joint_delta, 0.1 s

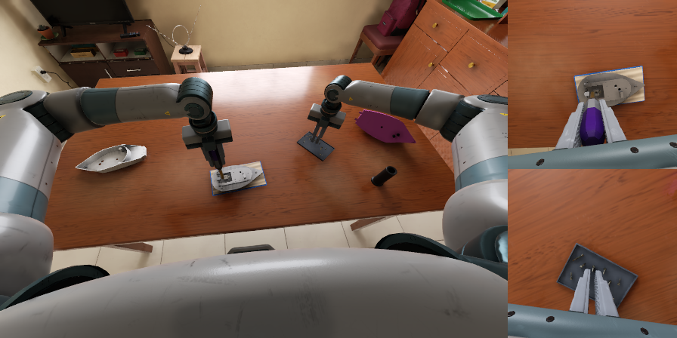R joints 71 48 -90 89 -103 75 74, 628 -338 29, 0 1 -100, -51 -86 0, 10. L joints 77 30 -87 123 -102 93 -81, 473 87 149, 0 -1 -100, 12 -99 1, 29. Torso joints 731. Base. Camera 123 -7 679, 50 -5 -86, -9 -100 0

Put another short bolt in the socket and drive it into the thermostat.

R500500500500500500500501 L498499499499498499500490 B500500500
